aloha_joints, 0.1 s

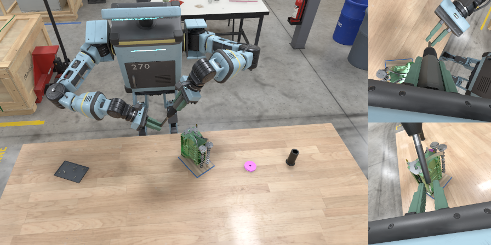R joints 83 37 -76 110 -94 36 -17, 460 29 260, 15 86 -50, 99 -17 -1, 16. L joints 118 42 -83 95 -60 82 -14, 476 120 404, -9 -49 -87, -93 -28 25, 31. Torso joints 475. Base. Camera 1338 77 1191, -69 6 -72, 9 100 0
[2.060, 0.725, -1.449, 1.662, -1.042, 1.426, -0.241, 0.28, 1.443, 0.640, -1.329, 1.924, -1.643, 0.636, -0.290, 0.14, 0.475, 0.000, 0.000, 0.000]

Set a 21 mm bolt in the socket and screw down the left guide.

[2.081, 0.724, -1.463, 1.670, -1.060, 1.457, -0.227, 0.00, 1.443, 0.650, -1.326, 1.935, -1.641, 0.638, -0.286, 0.14, 0.475, 0.000, 0.000, 0.000]
